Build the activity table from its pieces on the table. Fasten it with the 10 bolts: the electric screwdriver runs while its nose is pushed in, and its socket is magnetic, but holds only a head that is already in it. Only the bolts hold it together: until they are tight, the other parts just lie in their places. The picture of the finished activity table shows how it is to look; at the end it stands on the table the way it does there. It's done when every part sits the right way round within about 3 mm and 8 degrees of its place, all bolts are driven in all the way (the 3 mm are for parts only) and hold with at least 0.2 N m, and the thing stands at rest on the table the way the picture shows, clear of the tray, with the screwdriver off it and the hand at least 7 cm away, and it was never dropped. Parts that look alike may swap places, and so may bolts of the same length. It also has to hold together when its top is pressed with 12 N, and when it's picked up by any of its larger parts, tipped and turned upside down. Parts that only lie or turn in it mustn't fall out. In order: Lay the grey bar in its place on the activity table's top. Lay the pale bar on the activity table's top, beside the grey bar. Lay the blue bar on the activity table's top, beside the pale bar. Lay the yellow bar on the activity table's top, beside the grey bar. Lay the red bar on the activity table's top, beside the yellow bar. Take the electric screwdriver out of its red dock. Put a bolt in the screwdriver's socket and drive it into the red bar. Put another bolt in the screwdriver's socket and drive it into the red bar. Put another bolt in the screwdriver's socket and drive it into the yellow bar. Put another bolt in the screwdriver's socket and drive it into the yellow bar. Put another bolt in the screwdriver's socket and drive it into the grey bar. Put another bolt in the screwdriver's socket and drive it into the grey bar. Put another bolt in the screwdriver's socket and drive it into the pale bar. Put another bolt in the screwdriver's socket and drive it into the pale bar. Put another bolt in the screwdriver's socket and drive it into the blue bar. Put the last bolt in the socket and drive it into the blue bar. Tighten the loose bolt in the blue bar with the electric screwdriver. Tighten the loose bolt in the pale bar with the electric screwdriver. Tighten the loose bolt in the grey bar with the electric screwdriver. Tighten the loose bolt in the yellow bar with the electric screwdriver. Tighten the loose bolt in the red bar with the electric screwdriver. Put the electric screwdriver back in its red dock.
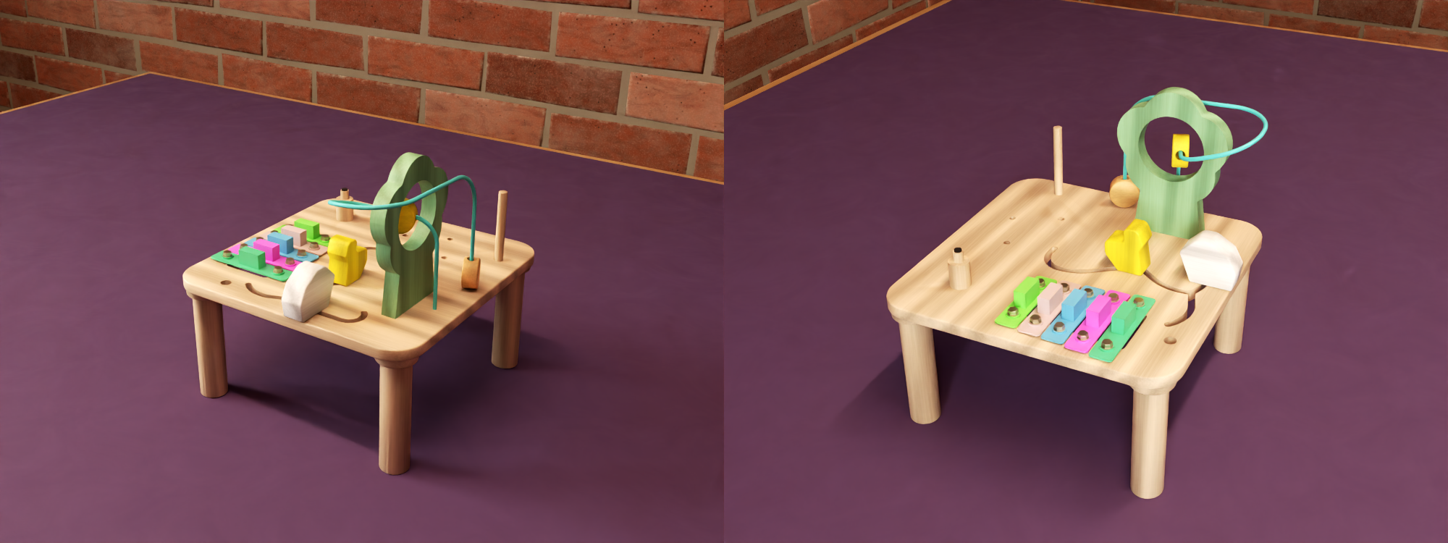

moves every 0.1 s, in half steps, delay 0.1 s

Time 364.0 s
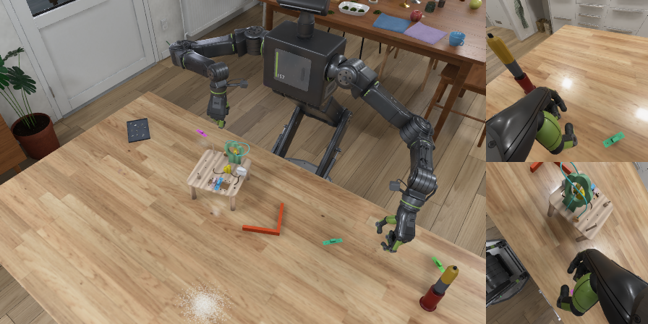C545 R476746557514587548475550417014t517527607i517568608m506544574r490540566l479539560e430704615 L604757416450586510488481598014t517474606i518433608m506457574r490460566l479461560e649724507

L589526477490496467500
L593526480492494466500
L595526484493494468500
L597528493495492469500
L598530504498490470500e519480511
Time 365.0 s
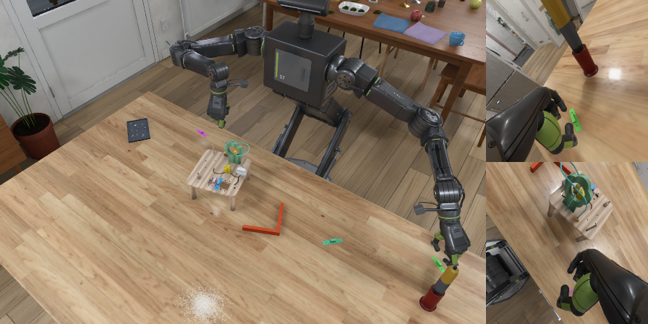C545 R476746557514587547475549417014t517527607i517568608m506544574r490540566l479539560e429704615 L653774411499600500472499596014t517474606i518433608m506457574r490460566l479461560e655717510

L501510502
hold
hold
hold
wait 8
L499504498
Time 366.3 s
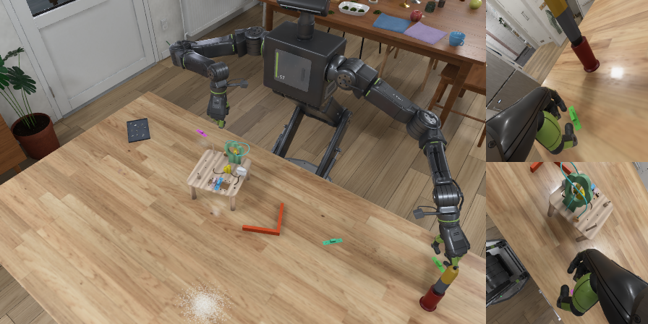C545 R476746557514587547475550417014t517527607i517568608m506544574r490540566l479539560e429704615 L654777411500600500471500596014t517474606i518433608m506457574r490460566l479461560e654719510

L501516493500502500500
L501522493
L498520496
L497512499
hold
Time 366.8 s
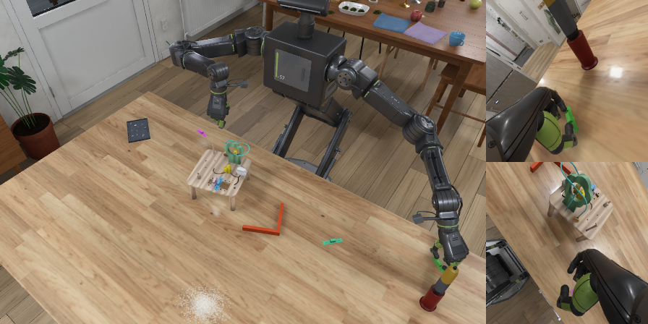C545 R476746557514587548475550417014t517527607i517568608m506544574r490540566l479539560e429704615 L654782409500600500472500596014t517474606i518433608m506457574r490460566l479461560e651723508

L499498503
Lt500499501i500502500
Lt500495501i500505500
Lt500495500i500505500
Li501505500
Li501506500
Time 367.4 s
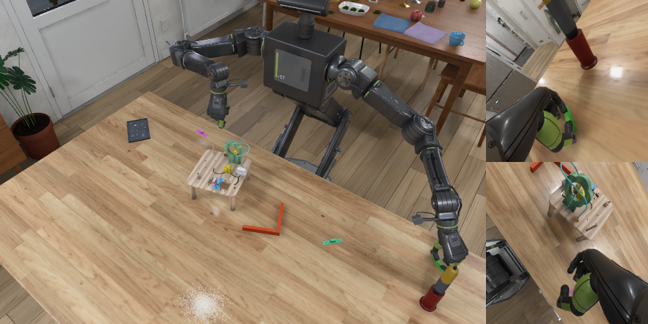C545 R476746557514587547475550417014t517527607i517568608m506544574r490540566l479539560e429704615 L654782409500600500472500596008t517470607i518437608m506457574r490460566l479461560e651723508

Lt500502500i500501500
Lt500500499i500502498m500500499l500500499
Lt501497498i501503497m500500497r500500497l501500497
hold
Lt501496499i501505499m500500497r500500497l501499497
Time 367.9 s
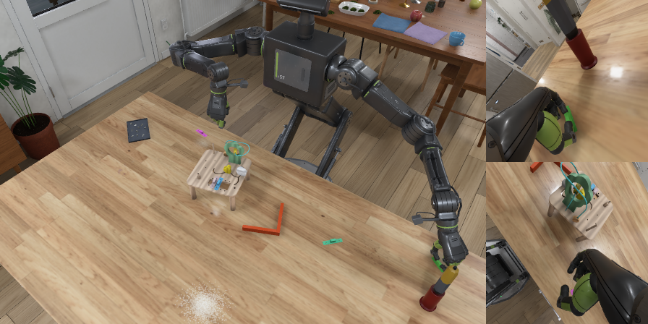C545 R476746557514587547475550417014t517527607i517568608m506544574r490540566l479539560e429704615 L654782409500600500472500596006t518469606i518440607m507457572r490460564l479461558e651723508

Lt500497499m500500497r500500497l501500497
Lm500500497
Lm500500497r500500497l500500498
Li500505497m500500497r500500497l500500498
Lm500500497
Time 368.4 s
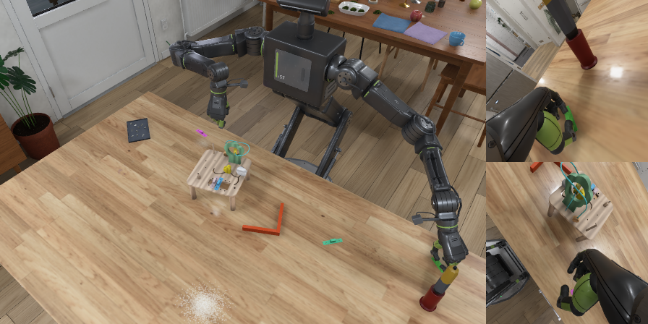C545 R476746557514587547475550417014t517527607i517568608m506544574r490540566l479539560e429704615 L654782409500600500472500596005t518468606i518440608m507457568r490460560l479461554e651723508

Lm500500497r500499498l500499498
Lm500500497
Lm500499498r500499498
Lr499499499l500499499
Lm500499499
Lt499497498r499499499
Lr500498499l500499500
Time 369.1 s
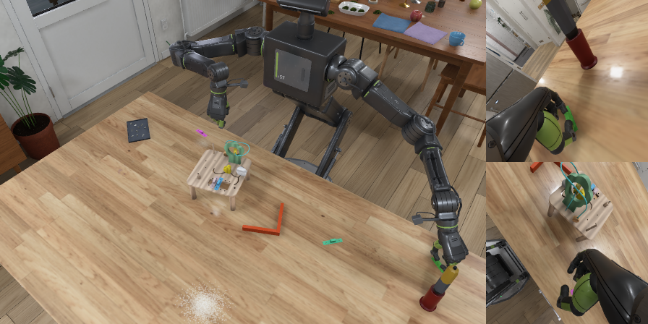C545 R476746557514587547475550417014t517527607i517568608m506544574r490540566l479539560e429704615 L654782409500600500472500596006t518468606i518440608m507456563r490459557l479459551e651723508

hold
Li501506497
hold
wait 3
L497484504
L496464504504500503500
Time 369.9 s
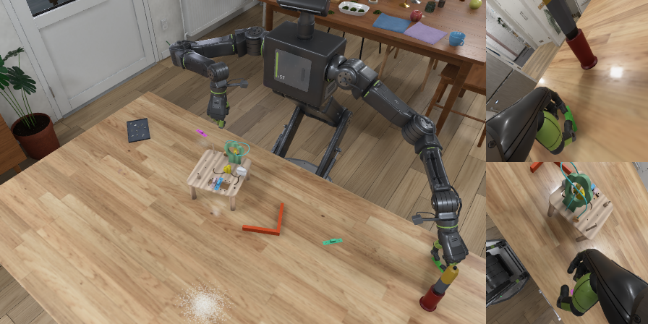C545 R476746557514587547475550417014t517527607i517568608m506544574r490540566l479539560e429704615 L654782409500600500472500596006t518468606i518439608m507455563r490457556l478458551e651723508

L492438506507500505500
L485414505508502507500
L480402505511502508500
L479398506513502509500
L469404514513502509500
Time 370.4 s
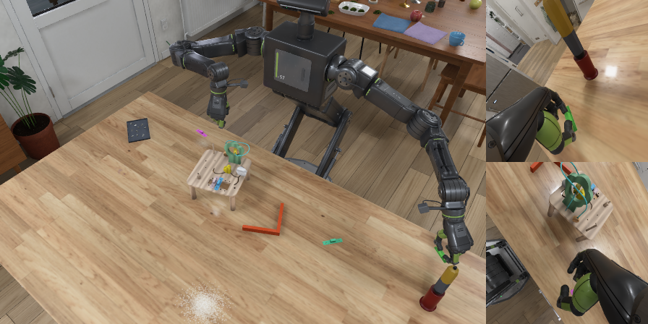C545 R476746557514587547475550417014t517527607i517568608m506544574r490540566l479539560e429704615 L651765410495600506473493596006t518468606i518439608m507455563r490457556l478458551e652715507

L451420527513504509500
L430442535513504509500
L413460537513506509500
L404480537513506509500
L405494534512506510500
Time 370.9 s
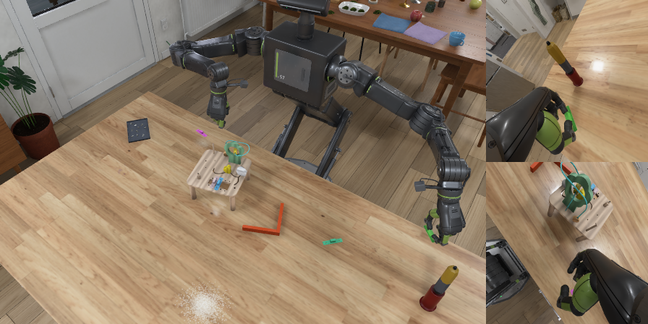C545 R476746557514587547475550417014t517527607i517568608m506544574r490540566l479539560e429704615 L636747417488597519478479595005t518468606i518440608m507455563r490457556l478458551e652710504

L407498533511508508500
L404498537510510506500
L404496540510510506500
L403496542510510506500
L401496539507510505500
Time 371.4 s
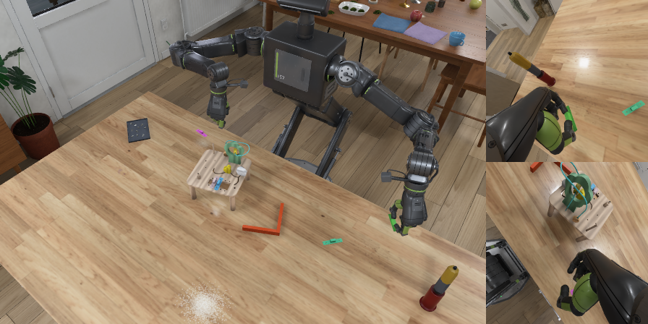C545 R476746557514587548475550417014t517527607i517568608m506544574r490540566l479539560e429704615 L610746427484594529486468594005t518468606i518440608m507455563r490457556l478458551e647715501

L403498533506512504500
L406498532506514504500
L408498535504514503500
L407496538503514501500t500498499
L405496539501514502500
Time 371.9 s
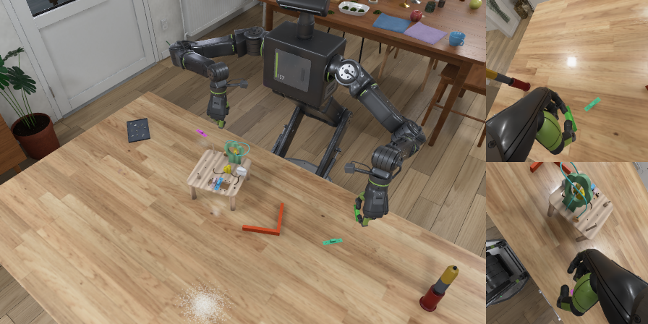C545 R476746557514587548475550417014t517527607i517568608m506544574r490540566l479539560e429704615 L584746436485592536498463593005t518468606i518440608m507455563r490457556l478458551e636722496

L402496541498514501500
L403498542497514499500
L402496541497514499500
L401496539496512500500e443500480
L399498540493512499500e445492481
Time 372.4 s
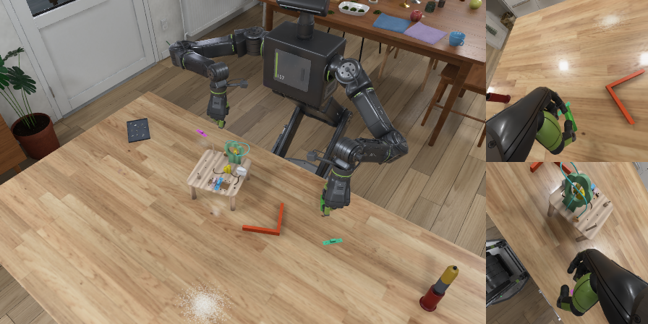C545 R476746557514587548475550417014t517527607i517568608m506544574r490540566l479539560e430704615 L558746446490592537510464593005t518468606i518440608m507455563r490457556l478458551e621728491

L401500539493512499500
L402500541491512500500
L401496543490510498500
L401494543490508498500
L398496542488508499500
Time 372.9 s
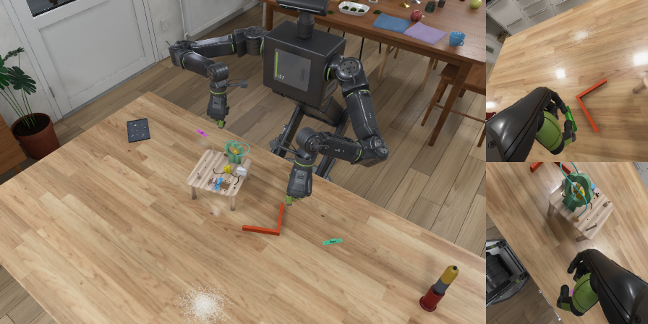C545 R476746557514587548475550417014t517527607i517568608m506544574r490540566l479539560e430704615 L531747456495595531519471594005t518468606i518440608m507455563r490457556l478458551e603728487

L399496540488510499500
L404494537488510499500
L406494536488508499500e422486506
L406496536487506500500
L406498536487506500500
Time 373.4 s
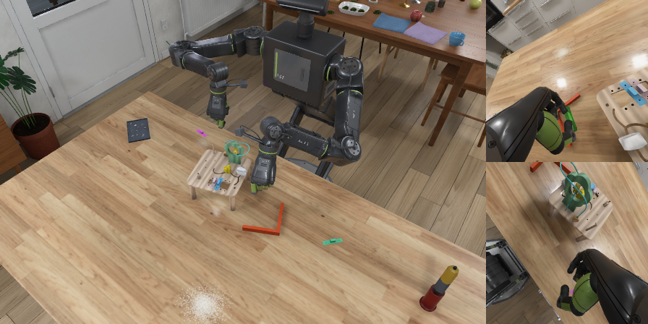C545 R476746557514587547475550417014t517527607i517568608m506544574r490540566l479539560e430704615 L504746466499598521526480594005t518468606i518440608m507455563r490457556l478458551e581727487

L404500537487506500500
L405498539487506500500e423474521
L408494540487506502500e428462521
L414496539487506502500
L420504536486506503500
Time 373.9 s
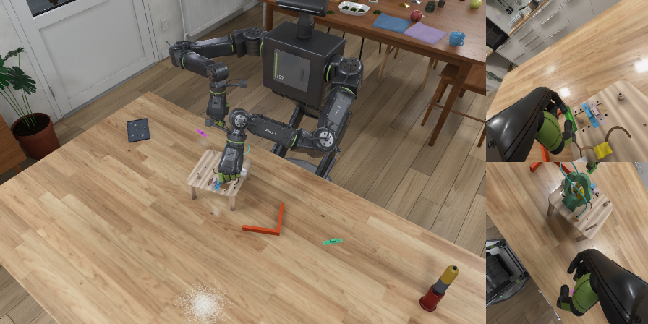C545 R476746557514587547475550417014t517527607i517568608m506544574r490540566l479539560e429704615 L479746475501600510532491594005t518468606i518440608m507455563r490457556l478458551e559721493

L442520527487504502500
L470530515492502502500
L491528505496502502500
L502512499498502501500
L504500500498500501500
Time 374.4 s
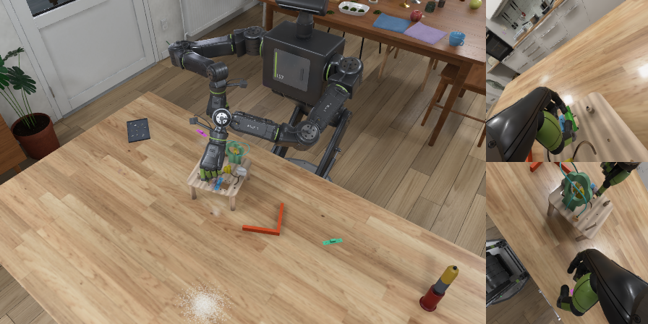C545 R476746557514587547475550417014t517527607i517568608m506544574r490540566l479539560e430704615 L465751481500600501535499594005t518468606i518440608m507455563r490457556l478458551e549721500

hold
hold
hold
L503498501
hold
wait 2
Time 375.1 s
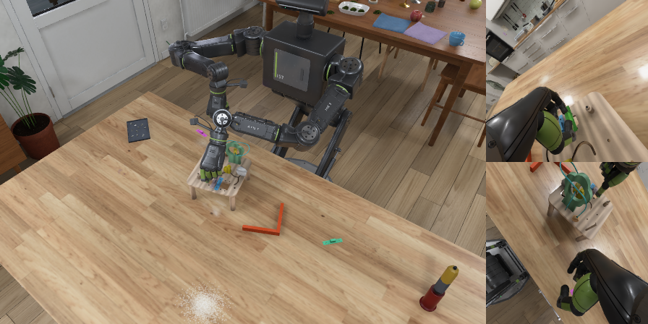C545 R476746557514587547475549417014t517527607i517568608m506544574r490540566l479539560e430704615 L465752481500600500535500594005t518468606i518440608m507455563r490457556l478458551e549721500

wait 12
L503506501
L502518504
L502522504
L499518503
L501512502
L503506501
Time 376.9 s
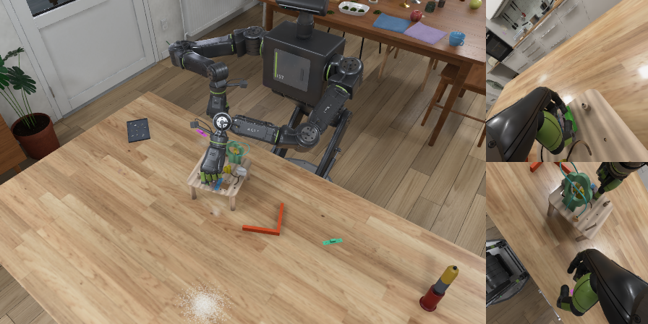C545 R476746557514587547475550417014t517527607i517568608m506544574r490540566l479539560e430704615 L465756481500600500535500594005t518468606i518440608m507455563r490457556l478458551e549723500

L504502500
hold
L504500498
L505500497
hold
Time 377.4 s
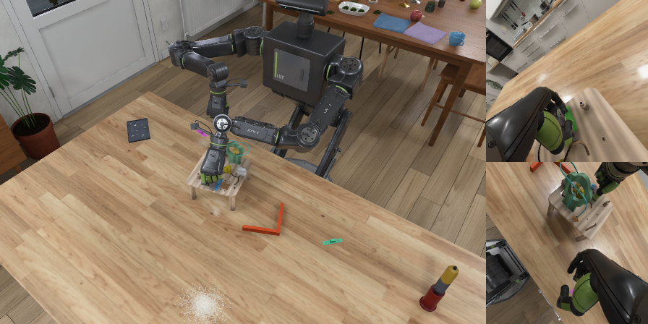C545 R476746557514587547475549417014t517527607i517568608m506544574r490540566l479539560e430704615 L465758481500600500535500594005t518468606i518440608m507455563r490457556l478458551e550724501

L506500499t499498498
L506500499500502500500
L506500499
hold
hold
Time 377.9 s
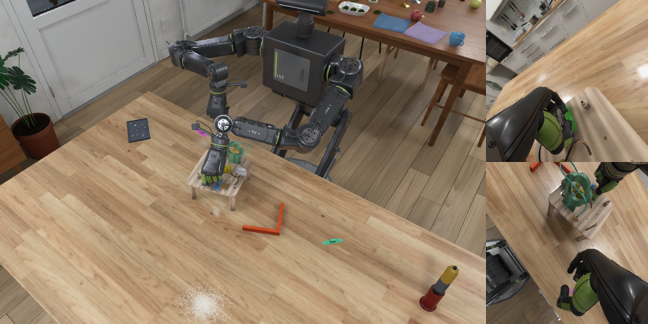C545 R476746557514587547475549417014t517527607i517568608m506544574r490540566l479539560e430704615 L465758481500600500536500593005t517468606i518440608m507455563r490457556l478458551e550724500

hold
hold
hold
Lt500498499
hold
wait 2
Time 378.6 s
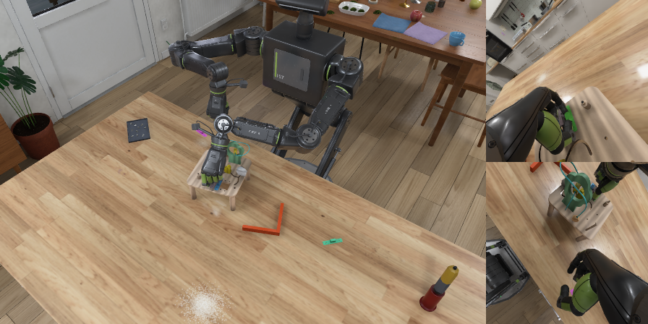C545 R476746557514587547475549417014t517527607i517568608m506544574r490540566l479539560e429704615 L465758481500600500536500593005t517468606i518440608m507455563r490457556l479458551e550724500

hold
hold
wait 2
L504498500
L504496500
hold
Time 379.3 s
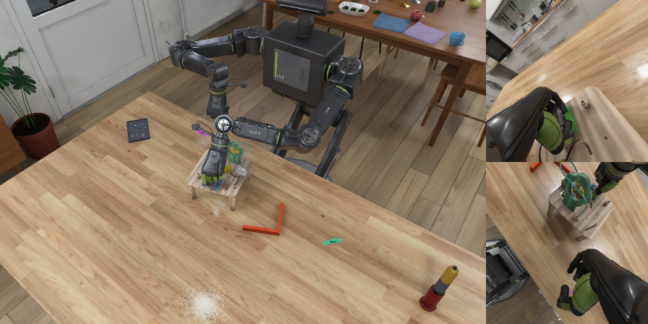C545 R476746557514587547475549417014t517527607i517568608m506544574r490540566l479539560e430704615 L466758481500600500536500593005t518468606i518440608m507455563r490457556l479458551e551724500

L502498499i501503499
Lt500499500i500501500
L503498501t500502500i500498500
Lt500504501i499496500
Lt500506501i499493500m500500501r500501501l500500501
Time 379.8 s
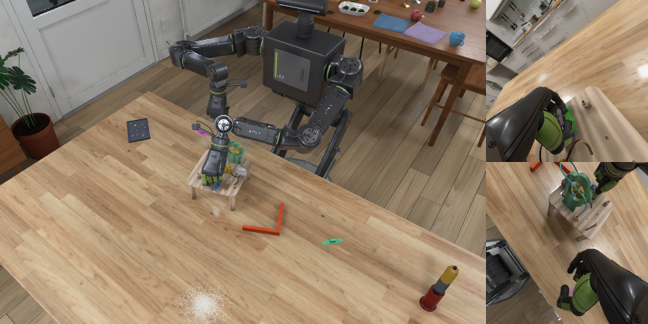C545 R476746557514587547475549417014t517527607i517568608m506544574r490540566l479539560e430704615 L466758481500600500536500593005t518468606i518440608m507455563r490457556l479458551e551724500

Lt500504500m500501505r500502505l500502504
Lm500501506r500501505l500503505
Lm500500506r500501505l500502506
Lm500500506r500501505
L502494499m500500505r500501505l500500503e500492496
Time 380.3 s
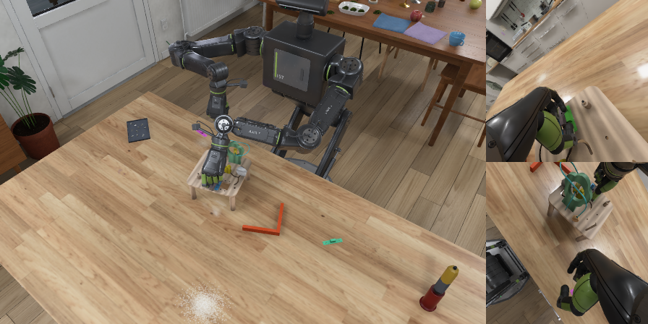C545 R476746557514587547475549417014t517527607i517568608m506544574r490540566l479539560e430704615 L466758481500600500536500593014t518473607i517433608m507456569r490458561l479461556e551724500

L502488499m500500504
L503482501
L505480502
L509480500
L513480498
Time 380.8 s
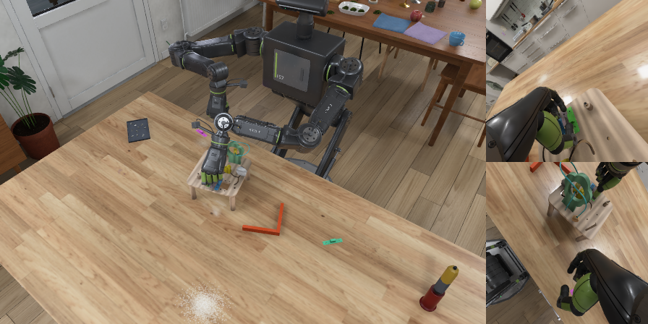C545 R476746557514587547475549417014t517527607i517568608m506544574r490540566l479539560e429704615 L466755481500600500536500593014t518473607i517433608m507456574r490459566l479461559e551723499

hold
hold
L503498501
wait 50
R503496501502502499500 L504492500
R503488501503510501500 L509470500
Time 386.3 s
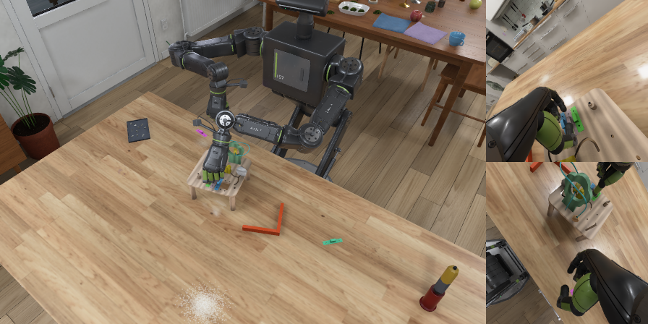C545 R476746557514587547475549417014t517527607i517568608m506544574r490540566l479539560e429704615 L467753480500600500536500593014t518473607i517433608m507456574r490459566l479461559e552722498

R503480501504518503500 L519448497
R503472501505526502500 L538432492
R500470500508530503500 L560432485e544464462
R498478501506534504500 L580456484e567472455
R492492506507536505500e499474503 L595478484
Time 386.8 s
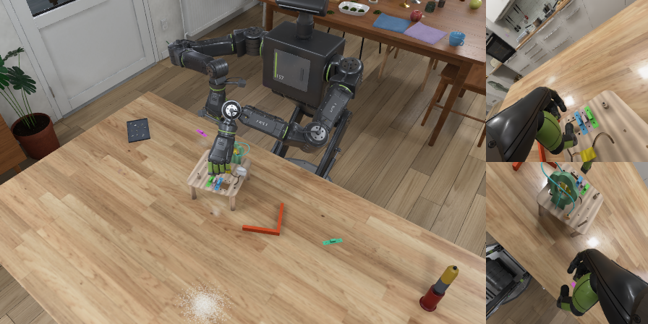C545 R476741557522585548460553425014t517527607i517568608m506544574r490540566l479539560e430702612 L475740479500600500536500593014t518473607i517433608m507456574r490459566l479461559e556717493

R484508513507536505500e496476515 L600492485
R479518515505534506500 L598492486
R479524520506534508500 L601498487
R479520517506534508500 L601492487
R481524516506536508500e498492514 L604500488e597504489
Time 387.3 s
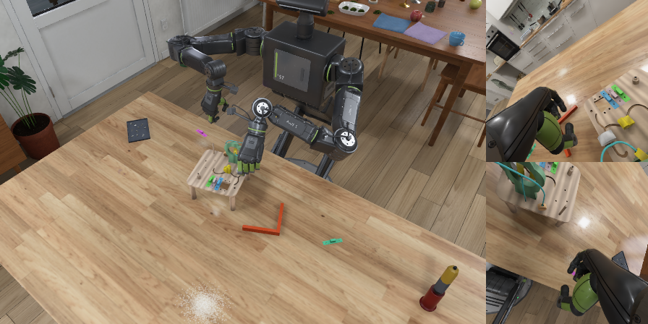C545 R471743560533584544435554446014t517527607i517568608m506544574r490540566l479539560e429698616 L500736475499600499536501593014t518473607i517433608m507456574r490459566l479461559e579718484

R481522516505536511500e498484514 L604504488
R479520517504534512500 L603502486e603500500
R479522517504534512500e499502512 L598504486
R480524519504534512500 L580522489
R480518514500534513500 L555528493
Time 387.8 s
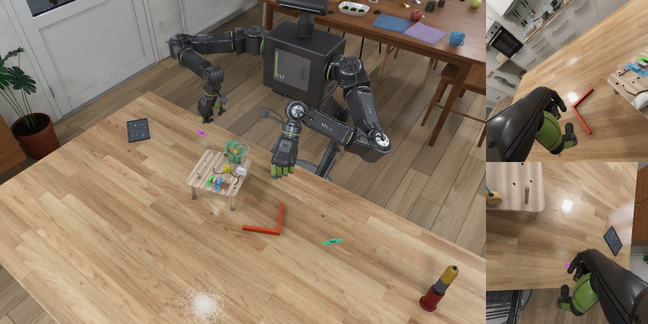C545 R466751564539585536417549473014t517527607i517568608m506544574r490540566l479539560e429698620 L527738471500600500536500593014t518473607i517433608m507456574r490459566l479461559e607718484

R480526519502534513500e500498509 L530544498
R479522517502534513500e499488507 L513534498e519518506
R481520516501532515500 L503518501
R481522516501532515500
R483520515499532516500e500494500
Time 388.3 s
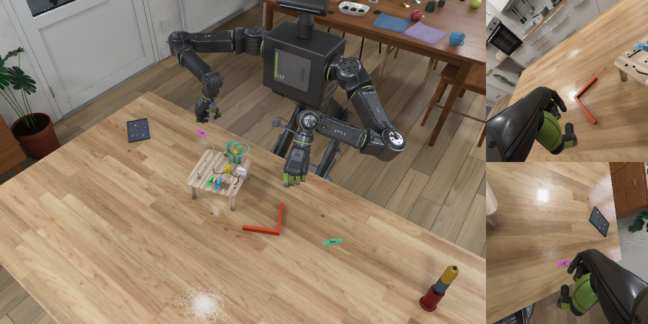C545 R461757568538589525408538502014t517527607i517568608m506544574r490540566l479539560e429697622 L535746470500600500536500593014t518473607i517433608m507456574r490459566l479461559e617721487

R484524517499534516500
R484522517500532518500e499496498
R484524522500532518500 L503500501e500506500
R484520517498532519500e501496497
R485522519498532519500e501492493 Le499504498
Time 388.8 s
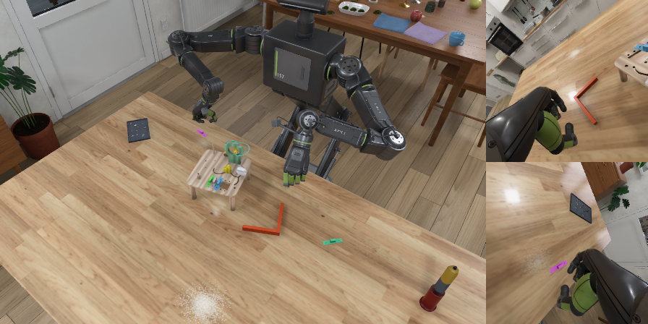C545 R455763572529595514408524530014t517527607i517568608m506544574r490540566l479539560e429697622 L535746470500600500536500593014t518473607i517433608m507456574r490459566l479461559e618720487

R483520515496530520500
R484526517496530520500e500500491
R485520514496530520500
R488524511496528520500e502502481
R494526510496526520500 Le499506498
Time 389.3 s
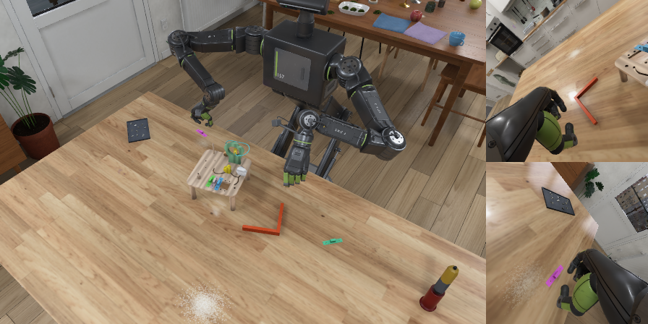C545 R450770575514599505417509555014t517527607i517568608m506544574r490540566l479539560e429696620 L535745470500600500536500593014t518473607i517433608m507456574r490459566l479461559e618720487

R500524504496524518500e503516474
R504520504497518513500
R503508501498512510500
hold
R501502502
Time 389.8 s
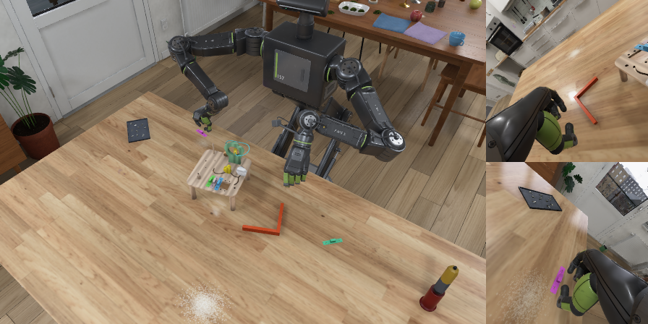C545 R449776576500600501429500570014t517527607i517568608m506544574r490540566l479539560e429700615 L535746470500600500536500593014t518473607i517433608m507456574r490459566l479461559e617721487

hold
hold
R500498500498500501500
hold
R501498502
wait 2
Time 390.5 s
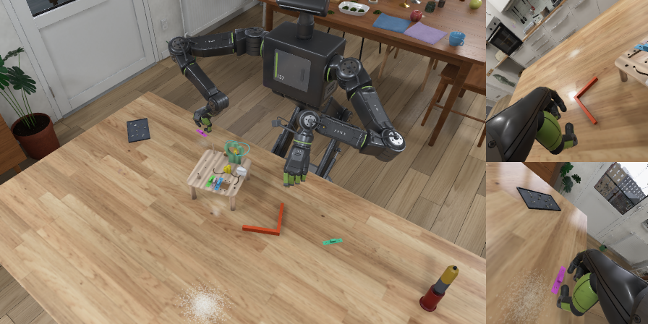C545 R449777576499600500429499571014t517527607i517568608m506544574r490540566l479539560e429700615 L535746470500600500536500593014t518473607i517433608m507456574r490459566l479461559e617721487

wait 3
R498502501
R491514505
R488522506500498500500
R490524507
R496520504
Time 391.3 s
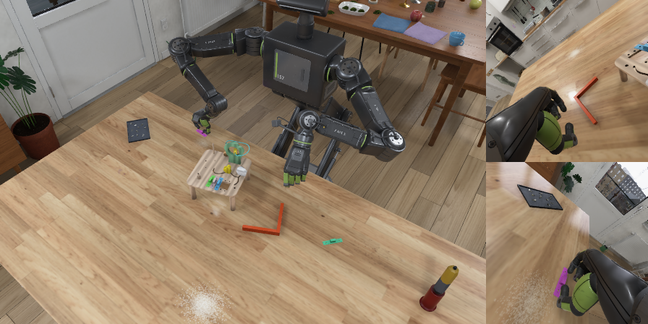C545 R447780577499600500429499570014t517527607i517568608m506544574r490540566l479539560e429701615 L535746470500600500536500593014t518473607i517433608m507456574r490459566l479461559e617721487

R499510503
hold
hold
Rt500505500i500495500
hold
Ri501495500
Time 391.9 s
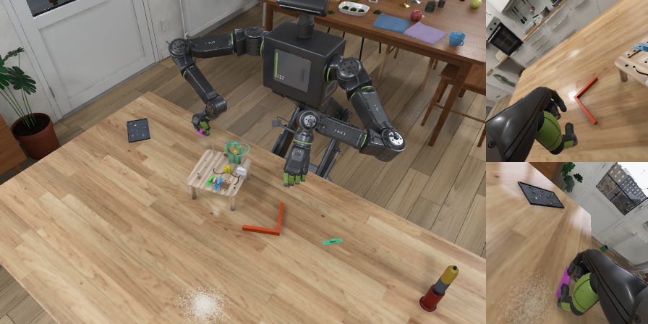C545 R447782577499600500429499570011t517529607i517565608m506544574r490540566l479539560e429702616 L535746470500600500536500593014t518473607i517433608m507456574r490459566l479461559e617721487

Ri501494500
hold
Rt500498499i500499499
Rt500501498i500498497m500500498r500500498l500500498
Rt501503498i501497497m500500497r500500497l500500497
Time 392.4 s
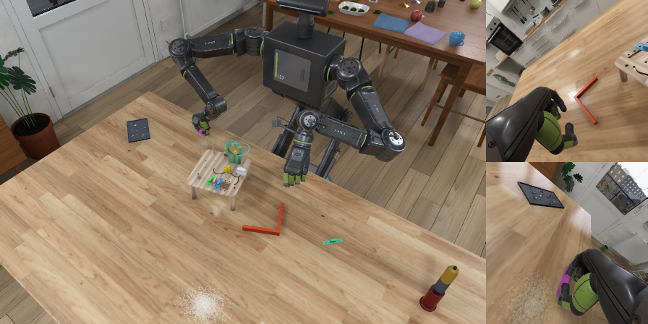C545 R447782577499600500429499570008t517530606i518561608m506544574r490540566l479539560e429702616 L535746470500600500536500593014t518473607i517433608m507456574r490459566l479461559e617721487

Rm500500497l501500497
Rt501504499i501496499m500500497r500500497l501500497
Ri500495499m500500497r500500497
Rm500500497l500500498
Rm500500497r500500497l500500498
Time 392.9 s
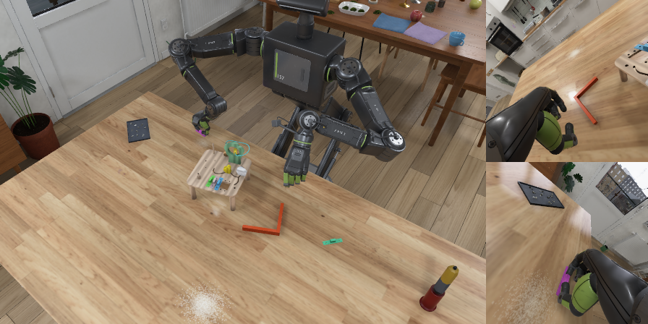C545 R447782577499600500429499570005t518532606i518561608m506544569r490540561l480539555e429702616 L535746470500600500536500593014t518473607i517433608m507456574r490459566l479461559e617721487

Rm500500497l500500498
Rm500500497r500501497l500501498
Rt499503498m500500497
Rm500500497r500501498l500501499
Rm500501498r500501498l500501499
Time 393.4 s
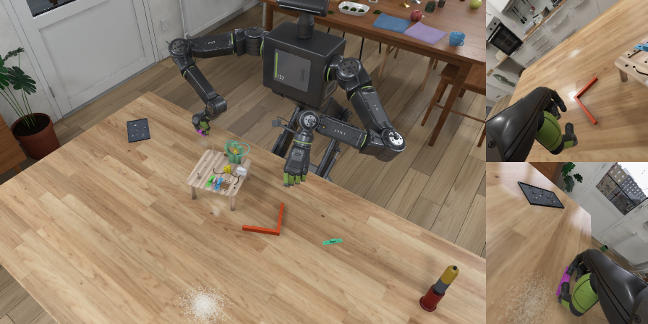C545 R447782577499600500429499570005t518532606i518561608m506544564r490541558l479540552e429702616 L535746470500600500536500593014t518473607i517433608m507456574r490459566l479461559e617721487

hold
Rr500501499
Ri501494497r500502499l500501499
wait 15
R501496502
R504478498500494496500
R504456494498486492500
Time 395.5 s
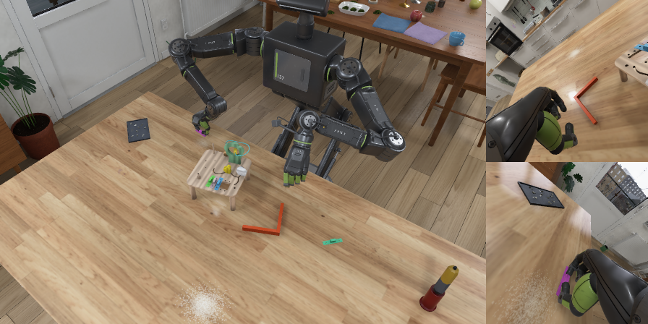C545 R447782577499600500429499570006t518532606i518561608m506545563r490543556l479542550e429702616 L535746470500600500536500593014t518473607i517433608m507456574r490459566l479461559e617721487

R502432490498478487500
R500414487497472486500
R501400484497470486500
R504394482497468486500e504438530
R507394483497466486500t500503499e506430526
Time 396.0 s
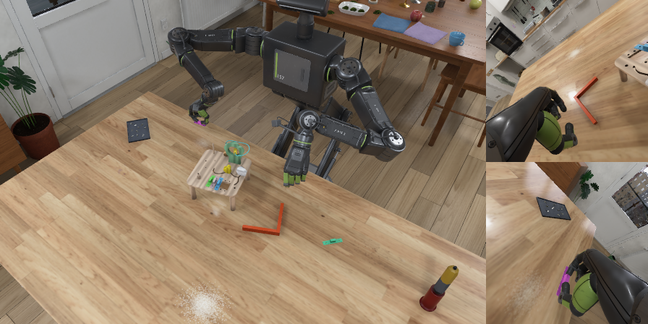C545 R447763574510599499416509554006t518532606i518561608m506545563r490543556l479542550e429693624 L535746470500600500536500593014t518473607i517433608m507456574r490459566l479461559e617721487

R509394482498466487500
R508396480496466488500
R503404476495464489500
R506418463495464491500
R513436446496464493500e510468475
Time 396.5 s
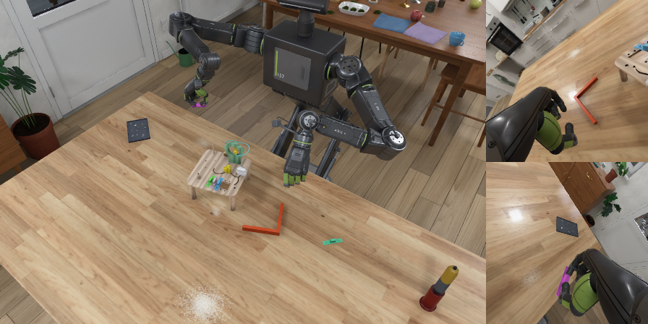C545 R449736568522598501405521524006t518532607i518560608m506545563r490543556l479542550e430679630 L535746470500600500536500593014t518473607i517433608m507456574r490459566l479461559e618720487

R520460425495464494500
R526478410495464494500
R530488404494464496500
R532496403493464499500
R532500403493464499500
